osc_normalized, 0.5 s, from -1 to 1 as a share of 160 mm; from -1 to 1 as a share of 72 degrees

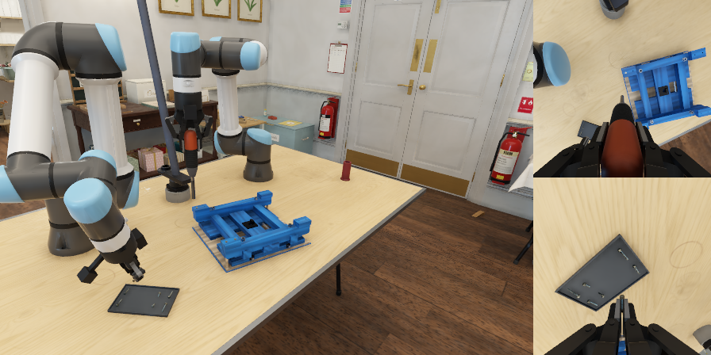R 434 -402 83, -20 34 -92, -98 -1 21, 2. L 319 -144 339, 0 1 -100, 50 87 0, 36. Camera 1106 -685 624, -62 69 -38, 73 68 4

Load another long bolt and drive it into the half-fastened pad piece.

[-0.016, 0.236, 0.070, 0.096, 0.361, -0.472, 1.00, 0.492, -0.443, 0.029, 0.000, 0.000, 0.000, 0.98]
